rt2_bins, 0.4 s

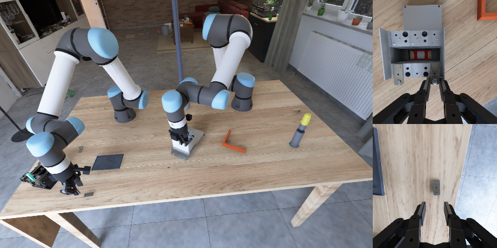R 646 -509 70, 2 0 -100, 100 9 2, 37. L 487 -26 124, -15 10 -98, 58 81 0, 20. Camera 1102 -23 760, -76 2 -65, 8 100 -6

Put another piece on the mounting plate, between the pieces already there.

0 128 128 128 128 128 128 145 128 128 129 128 128 128 191
